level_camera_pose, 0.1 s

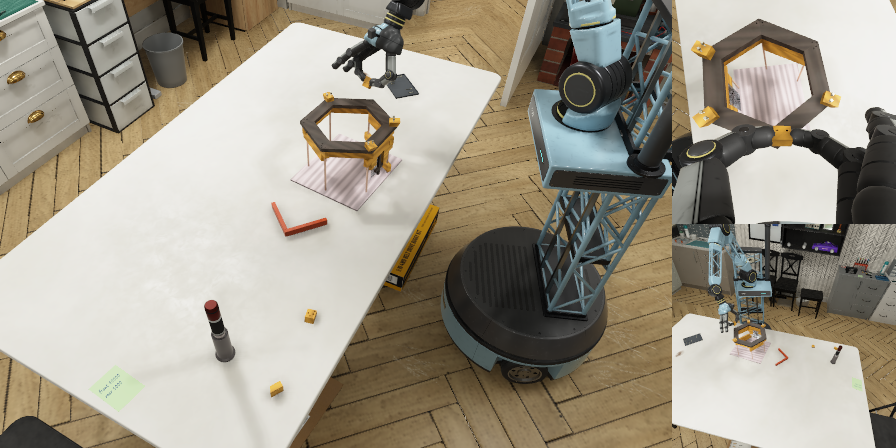R 95 889 1417, -40 84 -36, -71 -4 71, 15, tips 0 -22 158, 30 110 168, 0 16 160, -30 110 168. Base. Camera 1154, 0 73 68, 100 0 0
R524722604460584464429496571015t500500500i500500500m500500500r500500500 B500500500

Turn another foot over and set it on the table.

R524720604451575455430497571000t500502499i500501499m500497499r500500499
